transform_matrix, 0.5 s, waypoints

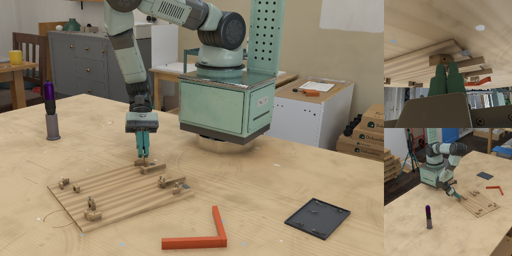R 306 -96 44, 48 49 -73, -76 64 -8, 6. Camera 1094 614 485, -78 -53 -33, -57 82 2
matrix: -0.432 -0.761 0.484 0.306 -0.591 0.645 0.486 -0.096 -0.681 -0.076 -0.728 0.044; gripper: 0.006

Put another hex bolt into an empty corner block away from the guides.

matrix: -0.433 -0.761 0.484 0.305 -0.591 0.645 0.486 -0.096 -0.681 -0.075 -0.728 0.040; gripper: 0.000
